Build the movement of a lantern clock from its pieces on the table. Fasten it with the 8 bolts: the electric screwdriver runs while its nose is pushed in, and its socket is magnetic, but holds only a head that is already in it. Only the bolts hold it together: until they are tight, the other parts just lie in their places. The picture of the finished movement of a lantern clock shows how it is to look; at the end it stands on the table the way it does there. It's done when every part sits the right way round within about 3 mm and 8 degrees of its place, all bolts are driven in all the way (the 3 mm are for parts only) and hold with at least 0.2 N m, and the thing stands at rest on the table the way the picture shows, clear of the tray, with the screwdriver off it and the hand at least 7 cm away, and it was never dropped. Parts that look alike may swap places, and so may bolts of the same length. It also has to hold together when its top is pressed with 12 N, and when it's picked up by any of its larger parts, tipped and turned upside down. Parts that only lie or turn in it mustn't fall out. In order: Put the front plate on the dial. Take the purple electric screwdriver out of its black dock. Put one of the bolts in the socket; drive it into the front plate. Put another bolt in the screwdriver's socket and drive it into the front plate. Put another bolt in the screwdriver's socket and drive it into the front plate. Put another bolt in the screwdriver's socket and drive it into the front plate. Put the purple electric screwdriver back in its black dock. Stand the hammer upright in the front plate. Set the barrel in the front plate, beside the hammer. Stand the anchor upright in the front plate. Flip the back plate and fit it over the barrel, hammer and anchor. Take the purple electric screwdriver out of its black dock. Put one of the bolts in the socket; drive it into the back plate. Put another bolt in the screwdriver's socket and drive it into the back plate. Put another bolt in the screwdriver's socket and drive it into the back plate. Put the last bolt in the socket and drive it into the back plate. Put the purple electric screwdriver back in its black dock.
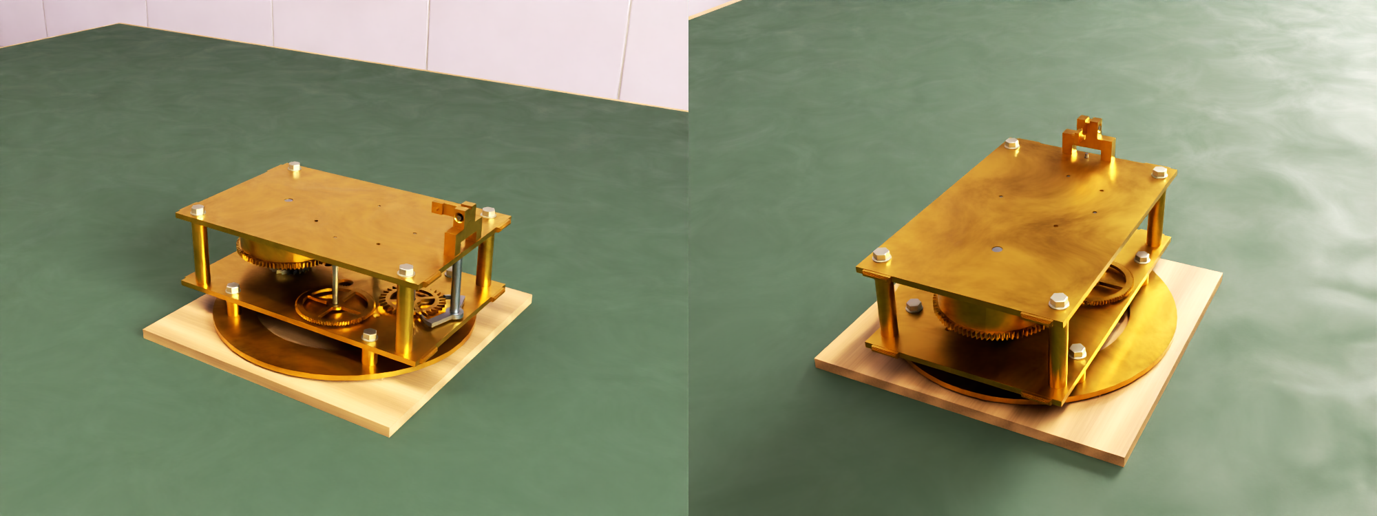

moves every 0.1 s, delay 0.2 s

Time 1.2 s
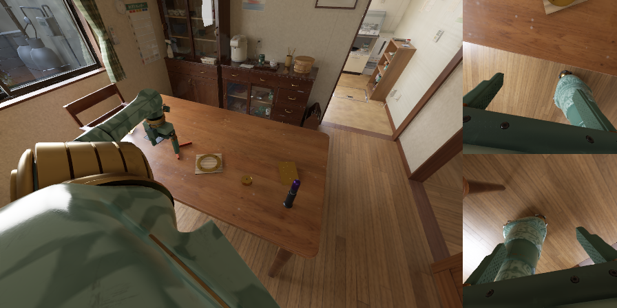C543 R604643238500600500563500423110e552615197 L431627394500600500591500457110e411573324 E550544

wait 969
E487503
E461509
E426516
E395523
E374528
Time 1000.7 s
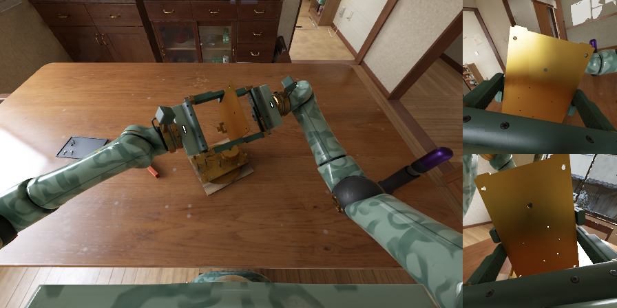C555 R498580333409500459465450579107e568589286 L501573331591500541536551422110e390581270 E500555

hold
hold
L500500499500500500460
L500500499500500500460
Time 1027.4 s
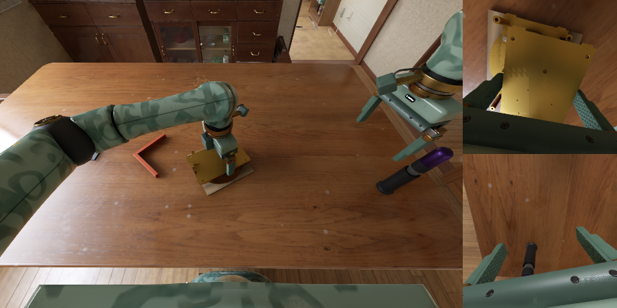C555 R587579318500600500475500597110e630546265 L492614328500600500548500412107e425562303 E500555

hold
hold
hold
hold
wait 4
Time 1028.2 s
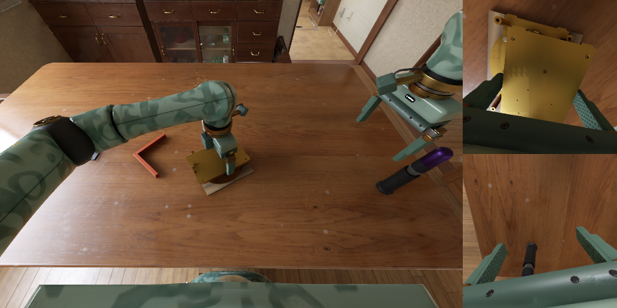C555 R587579318500600500475500597110e630546265 L492614328500600500548500412107e425562303 E500555

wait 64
L500498500
L500498502
L500498504
L500498509501500499500
L500498512
L500498513501500499500
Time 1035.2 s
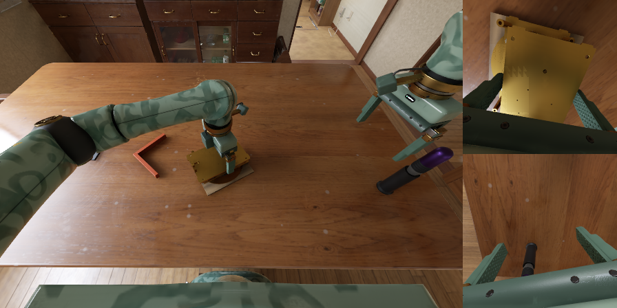C555 R587579318500600500475500597110e630546265 L492614330501600500548500412107e425562303 E500555

L500499511
L500499507
L500499502
hold
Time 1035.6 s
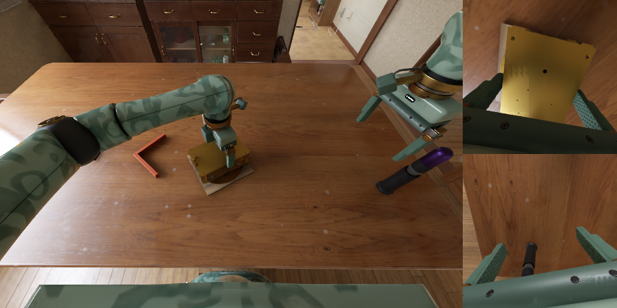C555 R587579318500600500475500597110e630546265 L493614335502600501548500412107e426562303 E500555

hold
hold
L499498500500500499500
hold
hold
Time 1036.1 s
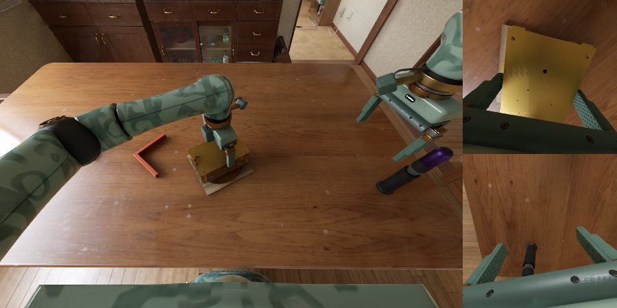C555 R587579318500600500475500597110e630546265 L493614335502600501548500412107e426563303 E500555

L500498499
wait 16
L500499499
hold
L500500499
hold
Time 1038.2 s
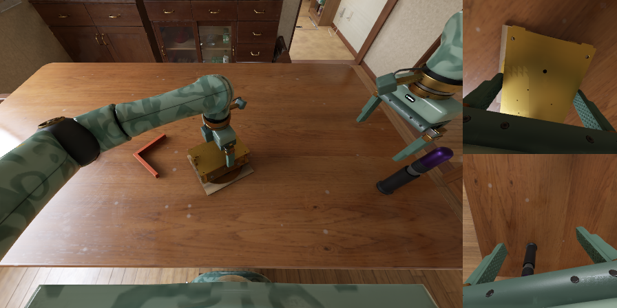C555 R587579318500600500475500597110e630546265 L492615335503600501548500412107e426563303 E500555

L500500499
hold
hold
hold
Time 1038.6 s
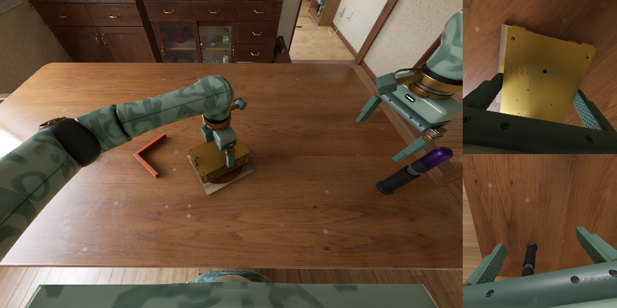C555 R587579318500600500475500597110e630546265 L492615335502600501548500412107e427563303 E500555

hold
hold
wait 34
L499500499501500500500
hold
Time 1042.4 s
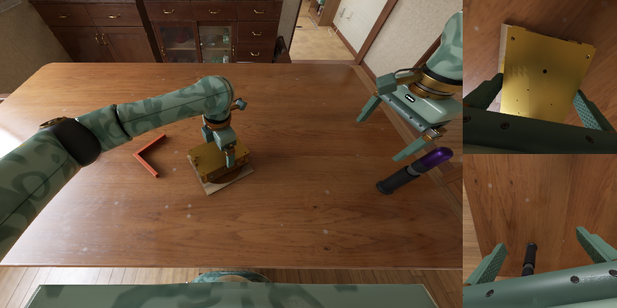C555 R587579318500600500475500597110e630546265 L492615335502600501548500412107e427563303 E500555

L501499499
L503499499
L503499500
L502499501
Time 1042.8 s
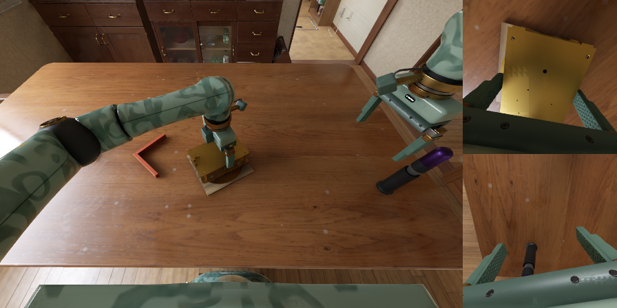C555 R587579318500600500475500597110e630546265 L492615335501600501548500412107e427563303 E500555

L502499501
L501499501
L500500501
L499500501e498505498
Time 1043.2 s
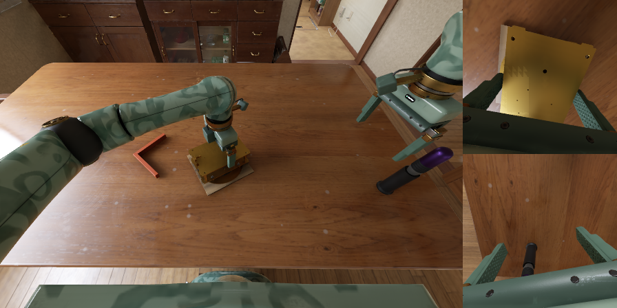C555 R587579318500600500475500597110e630546265 L493615335501600501548500412107e428563303 E500555

L498499501
L498499500
L498499499
hold
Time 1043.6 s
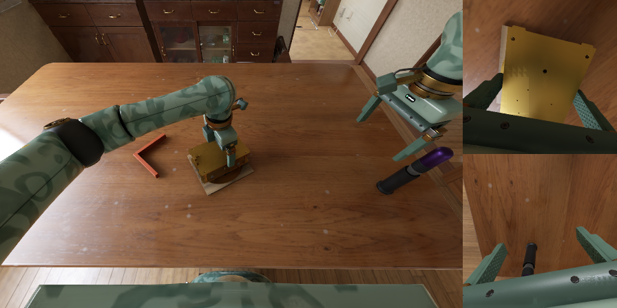C555 R587578318500600500475500597110e630546265 L493615336501600501548500412107e428564303 E500555

L499499498
hold
L500499498
L501499498
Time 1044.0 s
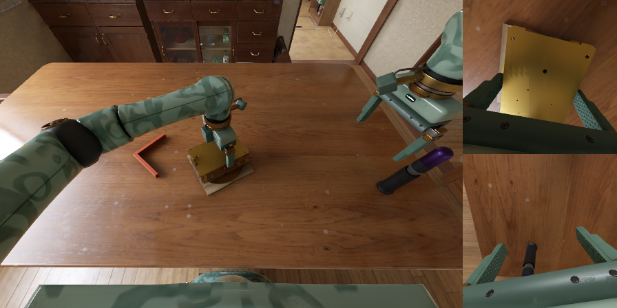C555 R587578318500600500475500597110e630546265 L492615335501600501548500412107e427564303 E500555

hold
L501499499
L501499500
L501499501
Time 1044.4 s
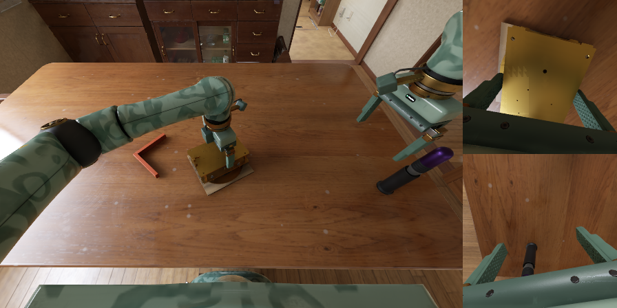C555 R587578318500600500475500597110e630546265 L492615335501600501548500412107e427564303 E500555

hold
L500499501
hold
hold
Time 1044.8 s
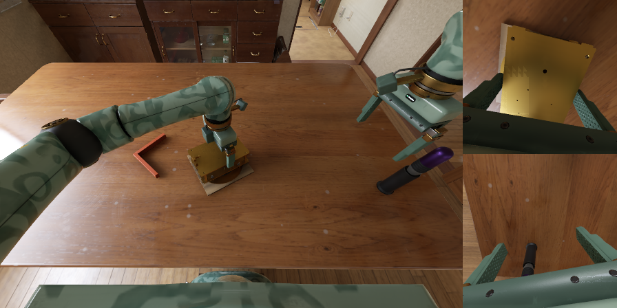C555 R587578318500600500475500597110e630546265 L492615335501600501548500412107e427564303 E500555

hold
hold
hold
hold
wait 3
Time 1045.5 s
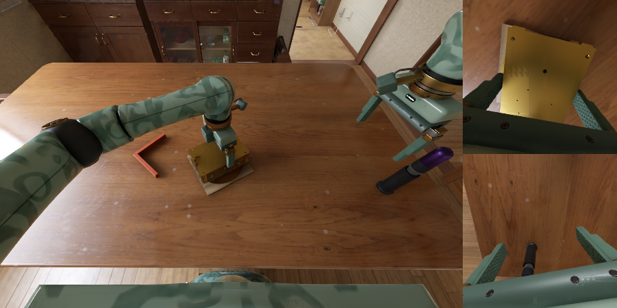C555 R587578318500600500475500597110e630546265 L492615335501600501548500412107e427564303 E500555

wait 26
L500499500
L499499500
hold
L500499501
L501499501
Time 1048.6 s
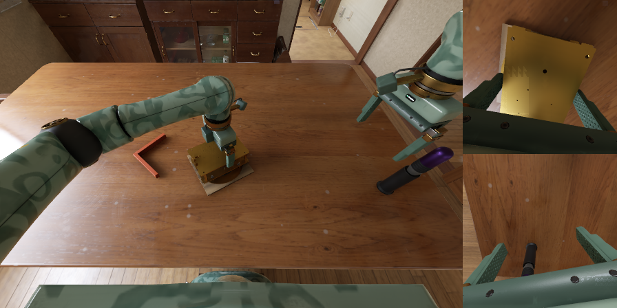C555 R587578318500600500475500597110e630546265 L492615336501600501548500412107e427564303 E500555

L502499501
L503499500
L503499499
L502499498
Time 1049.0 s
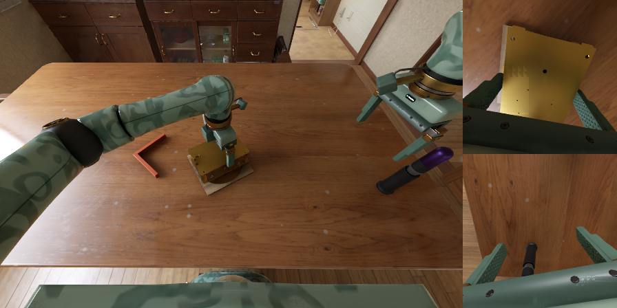C555 R587578318500600500475500597110e630546265 L493615336501600501548500412107e427563303 E500555

L501499498
L501498497
L500497497
L499497497
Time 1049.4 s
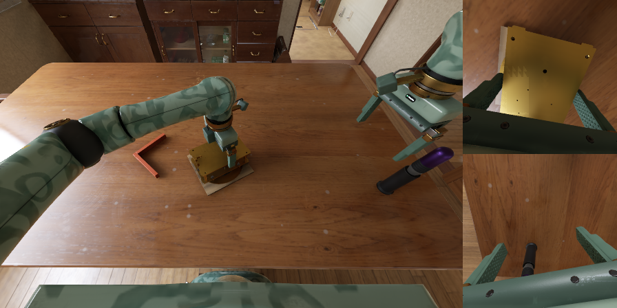C555 R587578318500600500475500597110e630546265 L493615335502600502548500413107e427564303 E500555

L498498498
L497498499
L497498500
L497498501
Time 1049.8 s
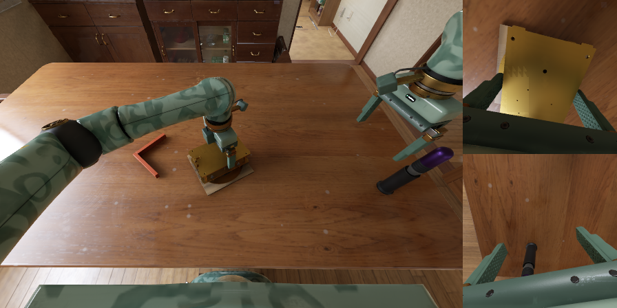C555 R587578318500600500475500597110e630545265 L493615335502600502548500412107e427564303 E500555

L498498502
L499498502
L501498501
L501498501
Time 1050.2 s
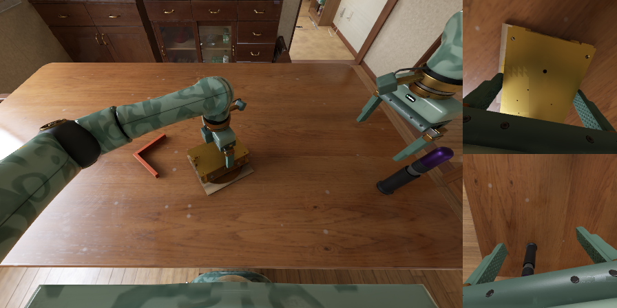C555 R587578318500600500475500597110e630546265 L492615335502600502548500412107e426564302 E500555

hold
L501498499
hold
L501498498
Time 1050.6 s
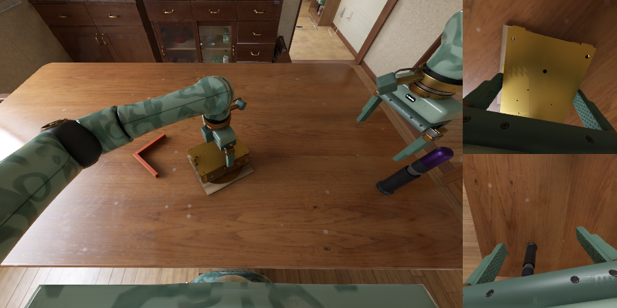C555 R587578318500600500475500597110e630546265 L492615336502600502548500412107e427564303 E500555

hold
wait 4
L500498499
hold
hold
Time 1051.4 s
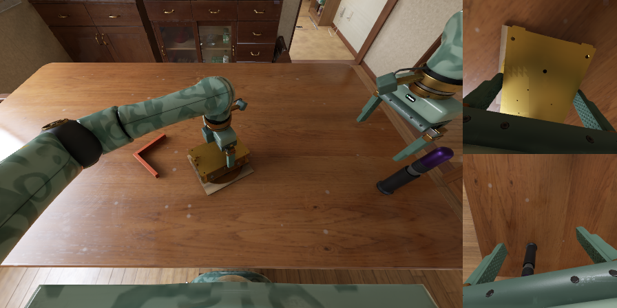C555 R587578318500600500475500597110e630546265 L493615336502600502548500412107e427564303 E500555

hold
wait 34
L500498499
L500499499
hold
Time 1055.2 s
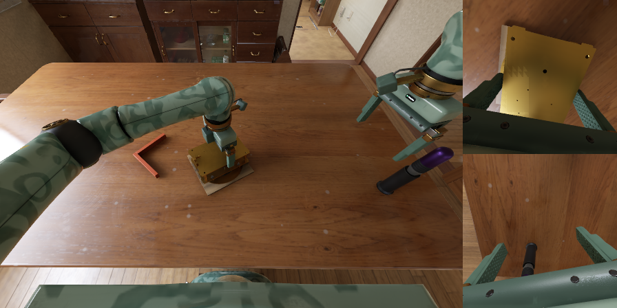C555 R587578318500600500475500597110e630546265 L493615335502600502548500412107e427564303 E500555

L500500499500500501500
L500500499499500501500
L500500499499500501500
L500500499
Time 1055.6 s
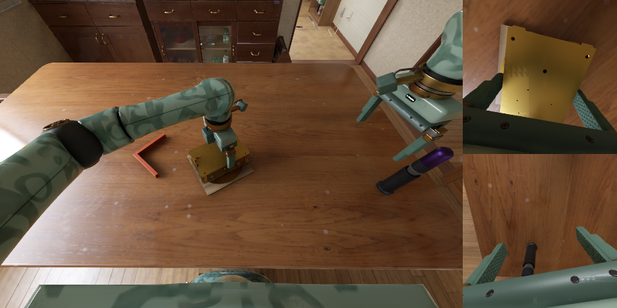C555 R587578318500600500475500597110e630546265 L493616335501600501548501412107e427564303 E500555

L500500499
L500500499500500500500
L500501499
hold
hold
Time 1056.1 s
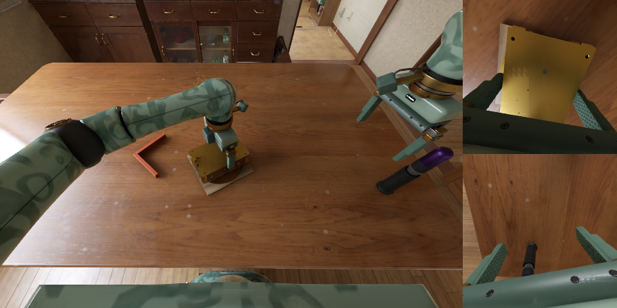C555 R587578318500600500475500597110e630546265 L493617335500600501548500412107e428564303 E500555

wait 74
L500500499500500500514
hold
hold
L499499500
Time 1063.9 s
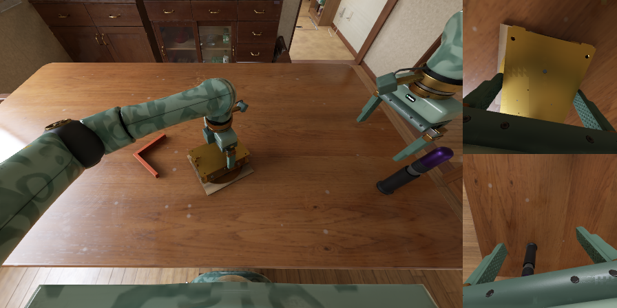C555 R587578318500600500475500597110e630546265 L493617335501600501548500412110e428564303 E500555

L499497500
L500494500
L500491500
L499487499
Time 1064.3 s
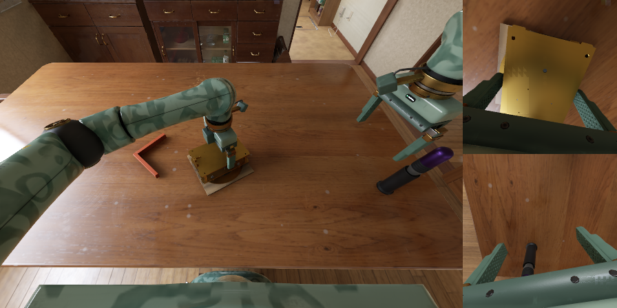C555 R587578318500600500475500597110e630546265 L493616335501600501548500412110e428564303 E500555

L499483499
L500480500
L500480500
L500486500
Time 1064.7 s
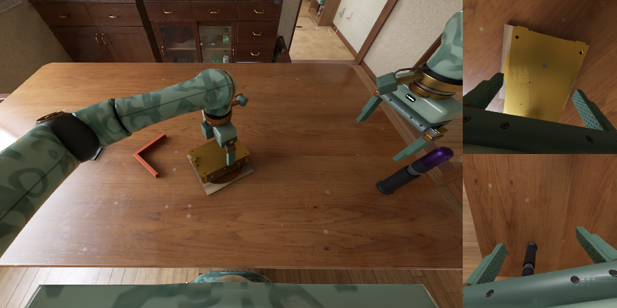C555 R587578318500600500475500597110e630546265 L492609335501600501548500412110e427559304 E500555

L500492499
L500496499
hold
hold
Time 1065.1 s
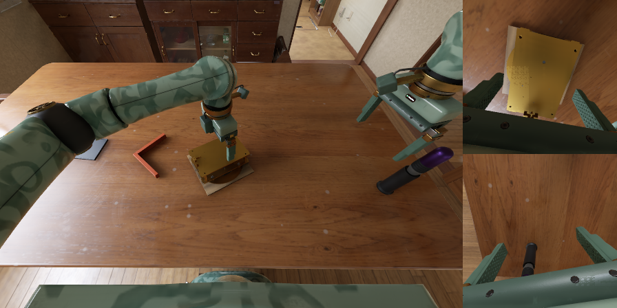C555 R587578318500600500475500597110e630546265 L493605335501600501548500412110e427557305 E500555

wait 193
R500499500500501500460
R502499499500503500460 L497499498
R505500498500506500460 L494498496
R510499496500514500480 L486498492
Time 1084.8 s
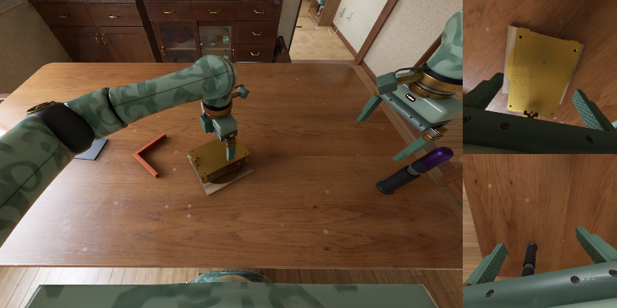C555 R588578318500600500476500597095e630546265 L492605335501600501548500412110e427556305 E500555

R515497496501522500500 L477497487
R519496495500528500500 L470497482e469501490
R522496495500532500500 L467498480
R524496495500534500500 L465501479
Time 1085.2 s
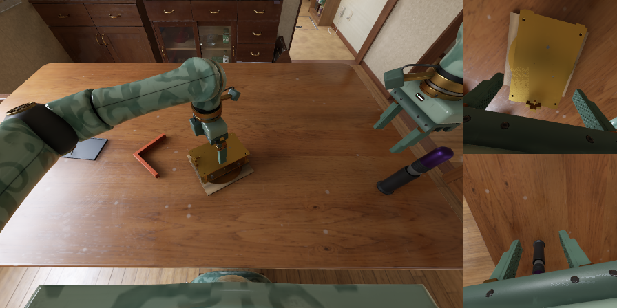C555 R593578317499600500505500600060e632545260 L483604330501600501548501412110e416556303 E500555

R525496496500535500500 L463504479
R525496495500535500500 L465510481
R526496494500536499500 L471516483
R526496494500537499500 L478522486
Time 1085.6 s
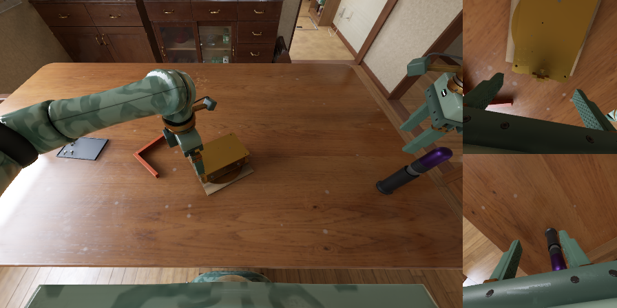C555 R603576314499600500553500585060e635544254 L469606322501600501548501412110e401557296 E500555

R525496495500536500500 L484526490
R524497495500535500500 L489524493e493517487
R524498494500534500500 L494516496
R522500494500532500500 L497508498
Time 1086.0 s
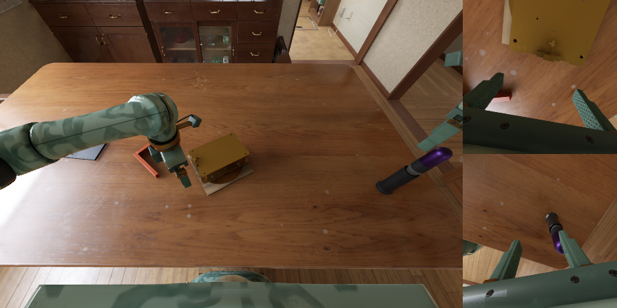C555 R612575312500600501586500551060e636542249 L462615318501600501548500412110e395562290 E500555

R520501494500529500500
R515502496500522500500
R510502498500514499500
R505501499500507499500
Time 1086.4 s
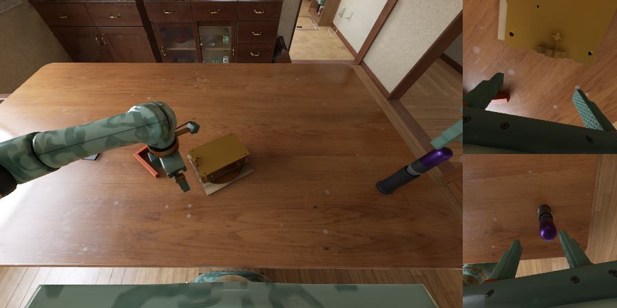C555 R621575310500600500600500506060e638539243 L461618317501600501548500412110e394565288 E500555

R502500500500503500500
hold
hold
hold
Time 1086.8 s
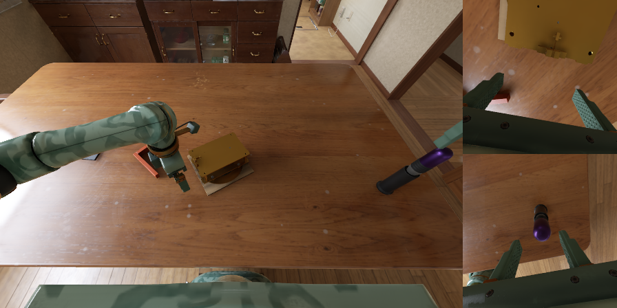C555 R622576310500600500600500498060e638538242 L461618317501600501548500412110e394565288 E500555

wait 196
L500500499500500500460
L501500500501500498460
L502500501503500496460
L504500502506500490460
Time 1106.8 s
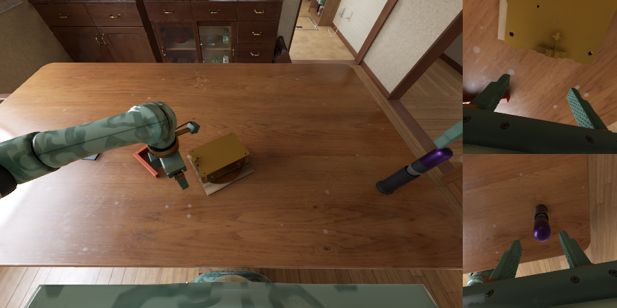C555 R622576310500600500600500499060e638538242 L461618317501600501548500412077e394565288 E500555

L506501503508500485500
L507501504510500481500
L508500504512500478500
R500500499 L508499504514500477500
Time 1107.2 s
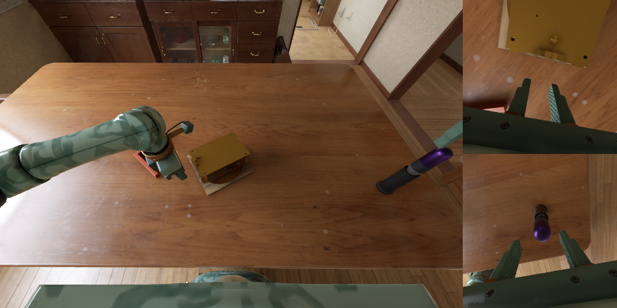C555 R622576310500600500600500499060e638538242 L463619319521597511548500412030e388570279 E500555

L508498504514500476500
L508498504514500476500
L508498505513500478500
L507499505511500482500
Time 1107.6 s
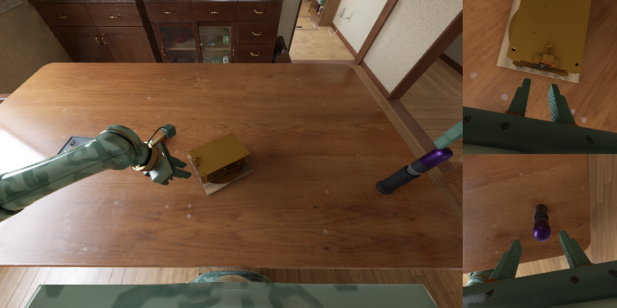C555 R622576310500600500600500499060e638538242 L466618320547584526548500412030e381573267 E500555

L507502505508499486500
L508505504505499491500
L509507504503500496500
L509507504
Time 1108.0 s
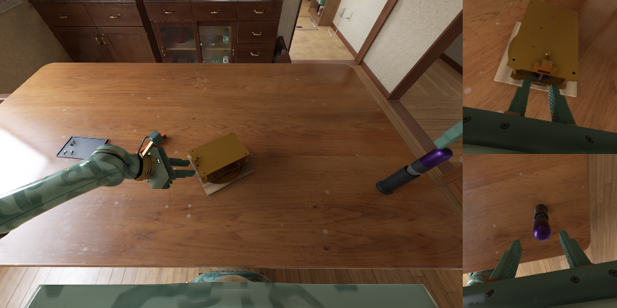C555 R622576310500600500600500499060e638538242 L469619322565566537549501413030e378576257 E500555

L508506504
L505505503
L503503502
hold
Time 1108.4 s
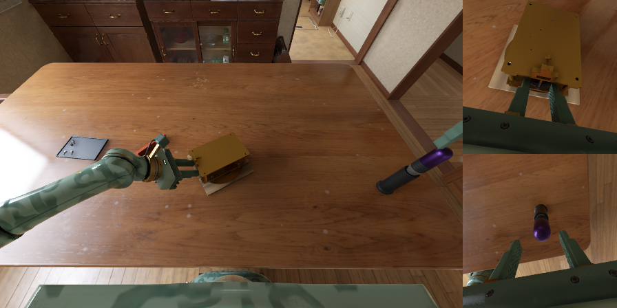C555 R622576310500600500600500499060e638538242 L473622324566564538549501413030e381579257 E500555

hold
L500499500
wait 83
L501500500
hold
L501501500
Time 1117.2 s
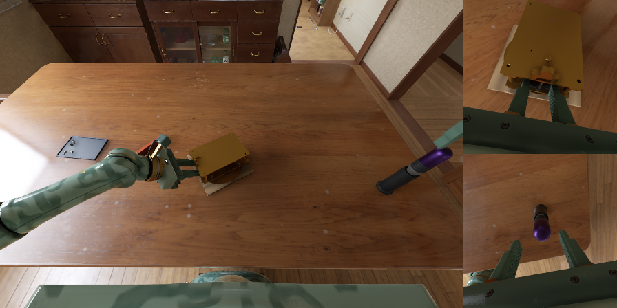C555 R622576310500600500600500499060e638538242 L473623325566564538549501413030e382580258 E500555

L502501501
L502501501
L502500501
L502500501
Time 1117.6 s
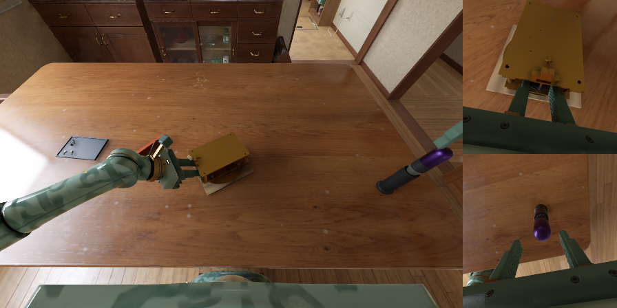C555 R622576310500600500600500499060e638538242 L474623325566564538549501413030e382581258 E500555

hold
L501500500
L501499500
L501500500
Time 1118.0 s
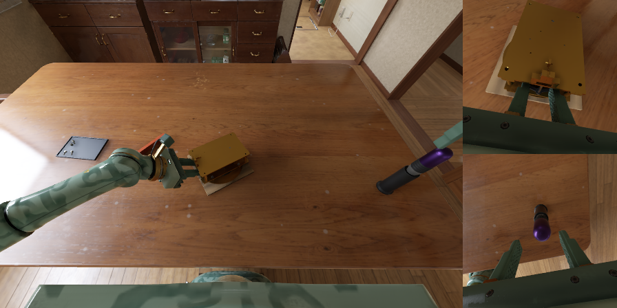C555 R622576310500600500600500499060e638538242 L475623325566564538549501413030e383581259 E500555

L501500500
L501500500
hold
hold
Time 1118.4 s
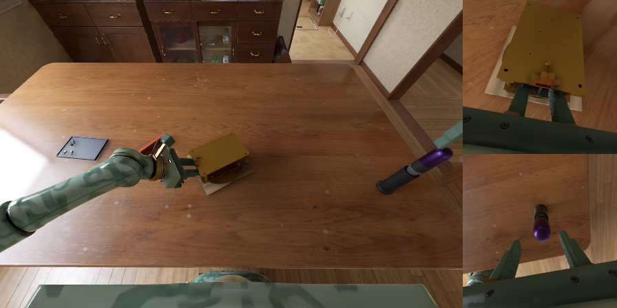C555 R622576310500600500600500499060e638538242 L475623326566564538549501413030e383582259 E500555

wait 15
L501500500
hold
hold
hold
L501499500
hold
hold
L501500500
hold
hold
hold
hold
hold
hold
hold
hold
hold
hold
hold
hold
hold
L500499500
L499498499
L497497498
